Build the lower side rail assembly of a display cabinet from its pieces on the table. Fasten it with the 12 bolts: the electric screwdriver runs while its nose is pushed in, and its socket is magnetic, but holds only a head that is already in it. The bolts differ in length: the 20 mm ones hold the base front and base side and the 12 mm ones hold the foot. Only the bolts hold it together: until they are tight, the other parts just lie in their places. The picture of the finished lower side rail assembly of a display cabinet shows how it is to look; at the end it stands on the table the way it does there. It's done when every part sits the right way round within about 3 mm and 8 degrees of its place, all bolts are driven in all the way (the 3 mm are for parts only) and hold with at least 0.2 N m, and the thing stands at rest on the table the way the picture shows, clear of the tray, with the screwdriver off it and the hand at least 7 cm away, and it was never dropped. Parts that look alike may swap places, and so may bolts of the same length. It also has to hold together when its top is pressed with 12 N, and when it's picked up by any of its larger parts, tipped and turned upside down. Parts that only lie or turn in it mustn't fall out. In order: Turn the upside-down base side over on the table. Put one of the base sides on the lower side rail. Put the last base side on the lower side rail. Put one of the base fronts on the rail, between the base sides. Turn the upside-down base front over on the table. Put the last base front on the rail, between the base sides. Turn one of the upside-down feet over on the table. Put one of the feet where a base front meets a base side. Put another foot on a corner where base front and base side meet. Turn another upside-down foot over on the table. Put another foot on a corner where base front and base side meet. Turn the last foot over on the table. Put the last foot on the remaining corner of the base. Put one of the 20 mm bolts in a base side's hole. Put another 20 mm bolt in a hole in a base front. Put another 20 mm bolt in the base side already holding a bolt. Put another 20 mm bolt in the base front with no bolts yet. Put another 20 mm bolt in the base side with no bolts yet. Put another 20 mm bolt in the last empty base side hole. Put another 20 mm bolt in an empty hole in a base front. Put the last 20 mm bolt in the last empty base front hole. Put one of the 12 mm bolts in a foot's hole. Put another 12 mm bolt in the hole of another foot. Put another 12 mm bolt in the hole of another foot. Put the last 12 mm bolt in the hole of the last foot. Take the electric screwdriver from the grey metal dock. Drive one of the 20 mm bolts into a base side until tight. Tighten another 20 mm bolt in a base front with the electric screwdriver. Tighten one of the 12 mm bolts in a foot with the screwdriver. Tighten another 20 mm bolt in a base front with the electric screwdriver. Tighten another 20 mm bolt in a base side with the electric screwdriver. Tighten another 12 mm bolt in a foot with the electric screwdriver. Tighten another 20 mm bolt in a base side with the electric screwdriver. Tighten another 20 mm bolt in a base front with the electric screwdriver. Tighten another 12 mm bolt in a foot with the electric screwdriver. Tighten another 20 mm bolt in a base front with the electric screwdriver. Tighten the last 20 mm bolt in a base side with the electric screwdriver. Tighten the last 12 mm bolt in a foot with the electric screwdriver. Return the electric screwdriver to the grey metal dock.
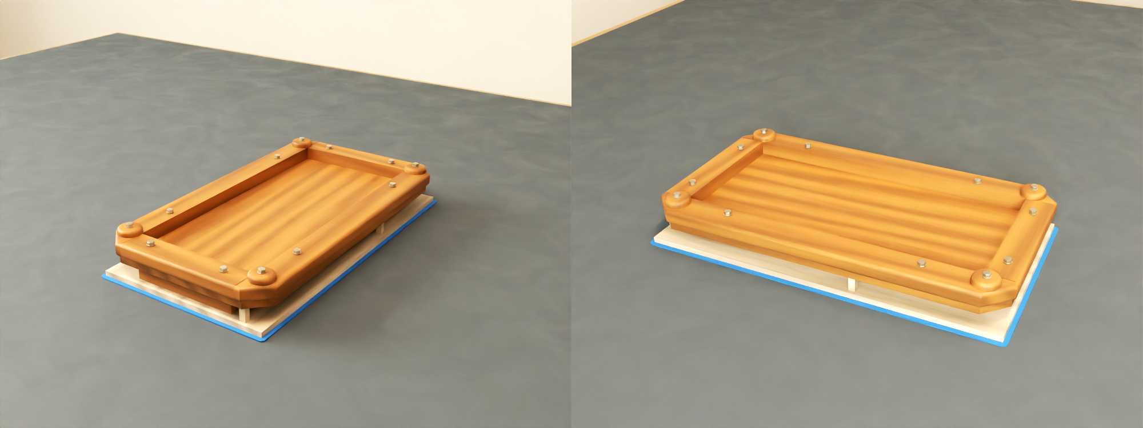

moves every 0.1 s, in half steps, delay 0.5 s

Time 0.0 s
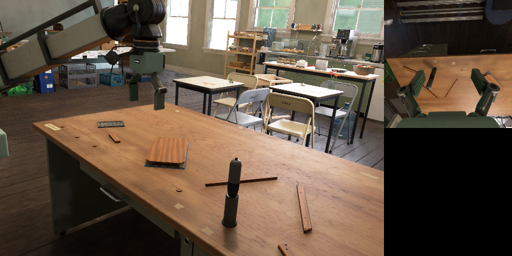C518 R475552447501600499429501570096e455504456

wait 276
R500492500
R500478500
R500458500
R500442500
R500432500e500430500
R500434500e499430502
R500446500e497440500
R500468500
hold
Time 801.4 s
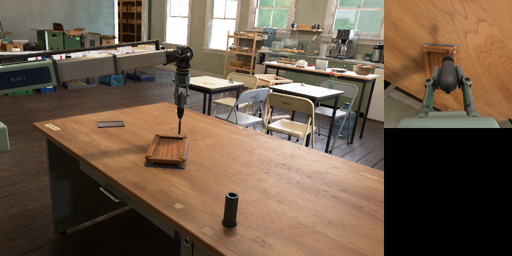C518 R495592630499600500600501507034e473538616

hold
hold
hold
hold
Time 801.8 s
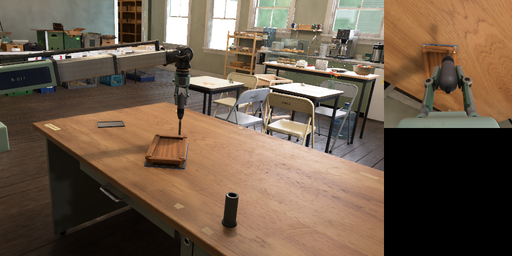C518 R495592630500600500600500507034e473538616

hold
hold
hold
hold
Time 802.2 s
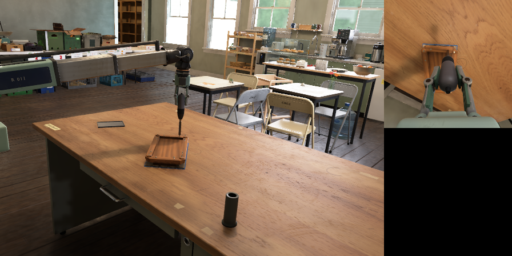C518 R496592629500600500600500507034e473538616

hold
hold
R500506500
R500510500
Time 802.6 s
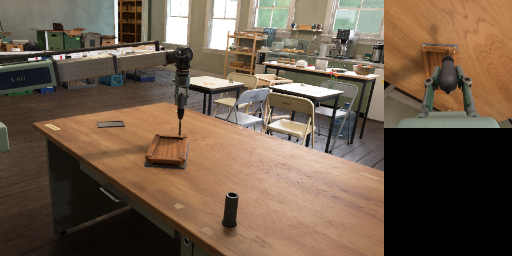C518 R496592629500600500600500507034e473538616

R500514500
hold
R500512500
R500512500
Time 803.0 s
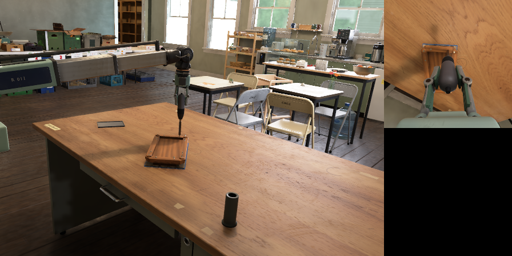C518 R496592629500600500600500507034e473538616

R500512500
R500514500
hold
R500514500
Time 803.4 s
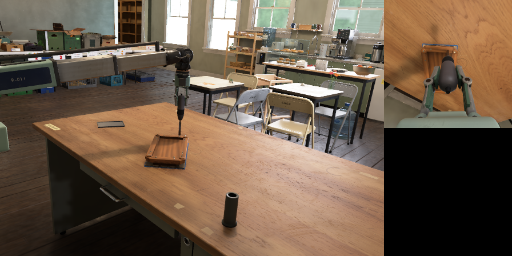C518 R495593629499600500600501507034e474539616

hold
R500516500
hold
hold
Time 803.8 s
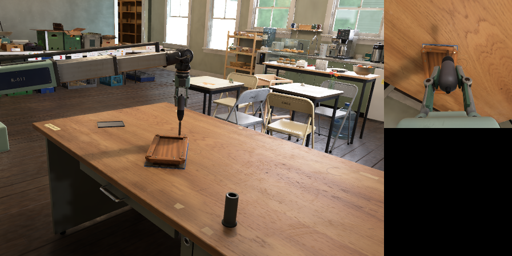C518 R495594629500600500600500507034e473540616

R502516501
hold
R502516501
hold
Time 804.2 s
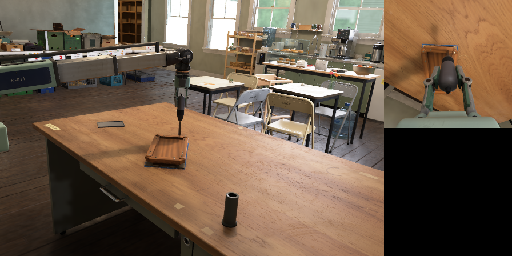C518 R495594629500600500600500507034e473540616

hold
R500518500
hold
hold
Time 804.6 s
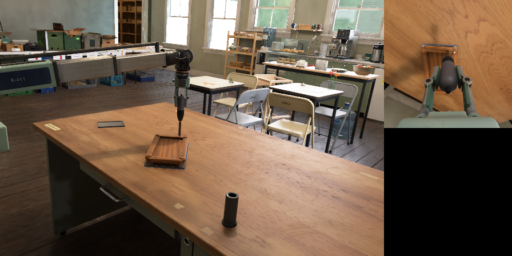C518 R495594629500600500600500507034e473540616

R502516501
hold
R502516501
hold
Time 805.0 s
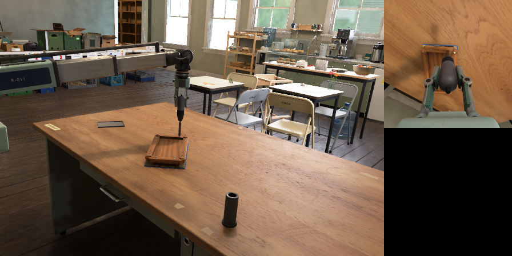C518 R495594629500600500600500507034e473540616

R500518500
hold
hold
hold
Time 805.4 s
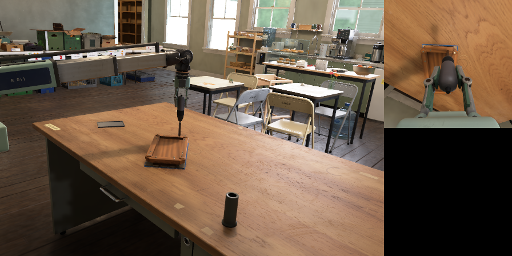C518 R495594629500600500600500507034e473540616

hold
hold
hold
R502518501
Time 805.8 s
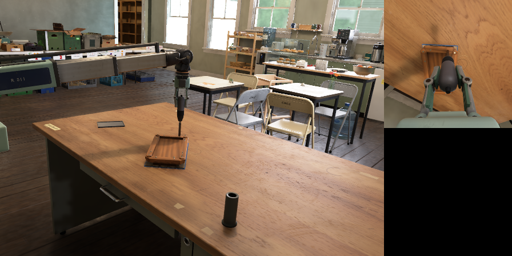C518 R495594629500600500600500507034e473541616

hold
hold
hold
hold
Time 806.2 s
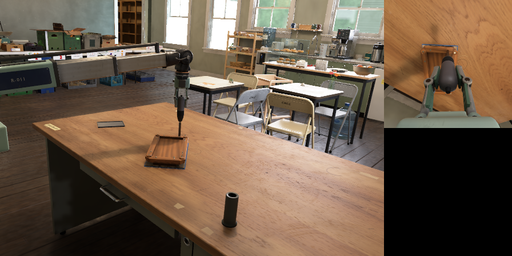C518 R495595629500600500600500507034e473541616

hold
hold
hold
R500518500
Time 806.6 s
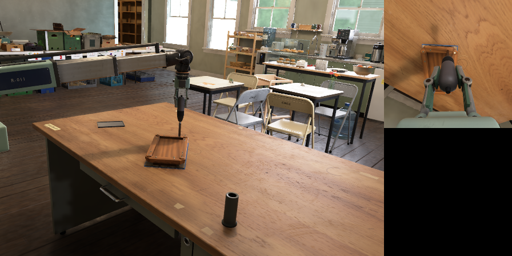C518 R495595629500600500600500507034e473541616

hold
hold
hold
hold
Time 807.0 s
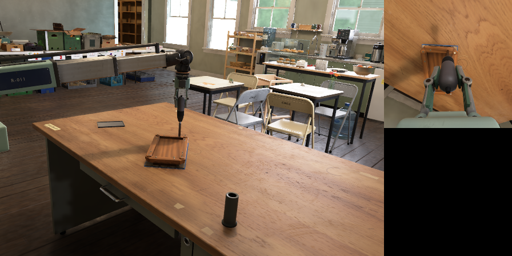C518 R495595629500600500600500507034e473541616

hold
R502518501
hold
hold
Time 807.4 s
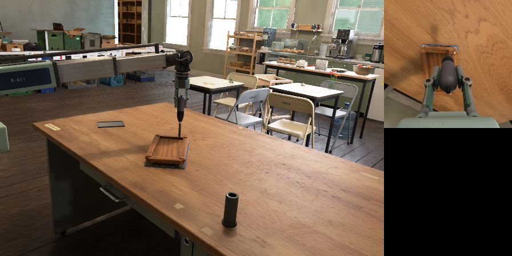C518 R495595629500600500600500507034e473541616

hold
hold
hold
hold
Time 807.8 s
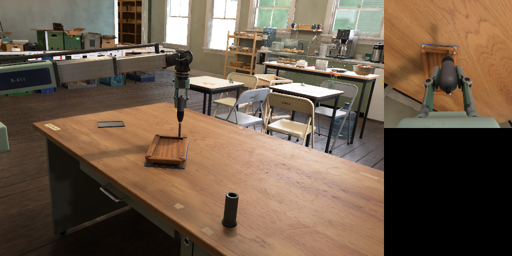C518 R495595629500600500600500507034e473541616

hold
hold
hold
hold
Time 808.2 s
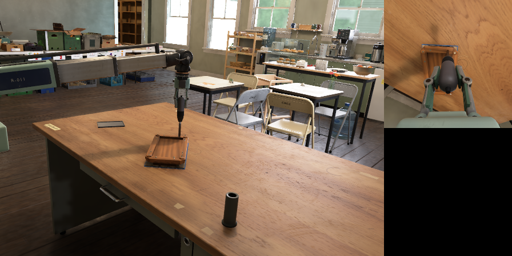C518 R495595629500600500600500507034e473541616

hold
hold
hold
hold
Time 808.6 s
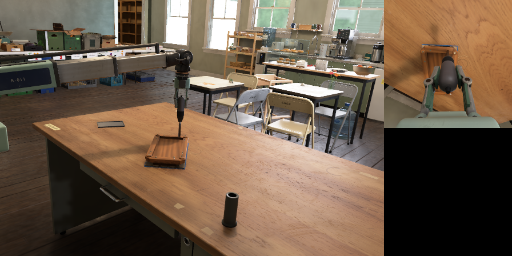C518 R495595629500600500600500507034e473541616

R502516501
R500512500
R500504500
R500496500
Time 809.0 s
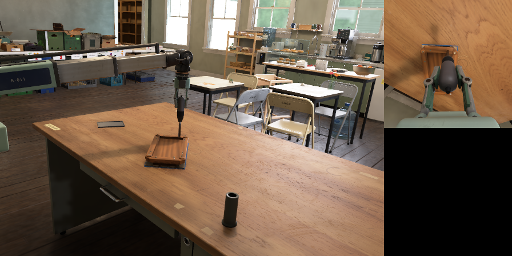C518 R495595629500600500600500507034e473541616

R500486500
R502480501
R502480501
R500472500
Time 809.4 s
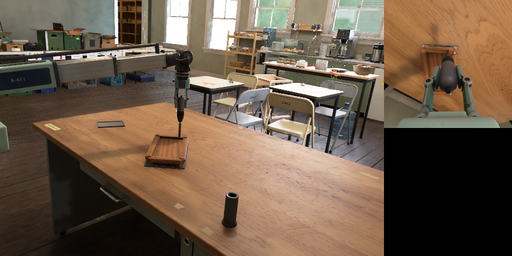C518 R495595629500600500600500507034e473541616

R500470500
R502474494
R508472481
R515470464
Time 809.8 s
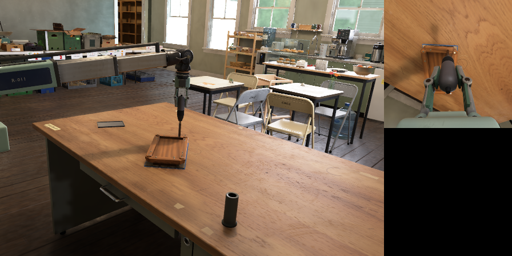C518 R496593629499600500600501507034e474539616

R524466441
R530464426
R531468429
R526476442
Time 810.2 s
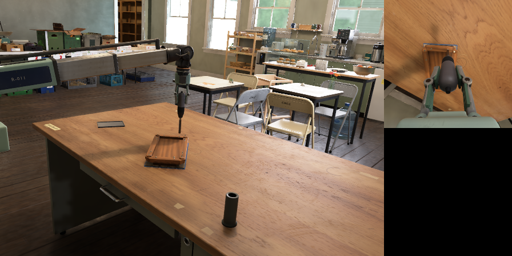C518 R496588628499600500600501507034e474535616

R517486466
hold
hold
hold
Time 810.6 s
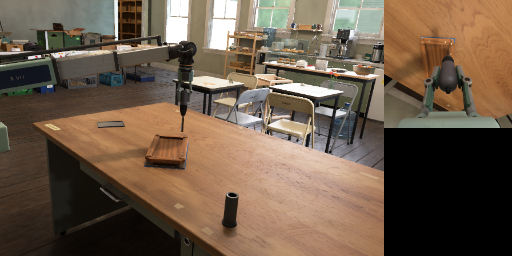C518 R501583617499600500600501507034e478531607

hold
hold
hold
hold
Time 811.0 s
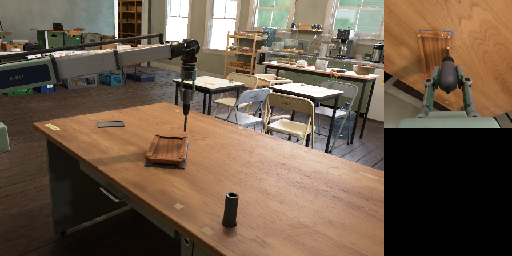C518 R502582614499600500600501507034e480529603

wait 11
R500502500
R499512502
R499528504
R499540504
R499542504
R499536502
R499526502
R499518502
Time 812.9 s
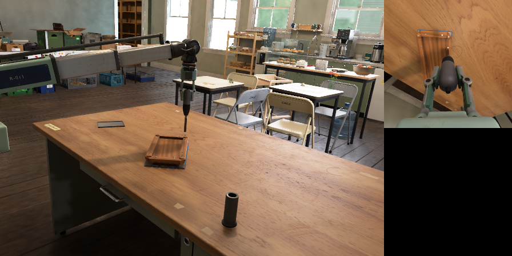C518 R502584615499600500600501507034e480531603

R500512500
R500506500
R500504500
hold
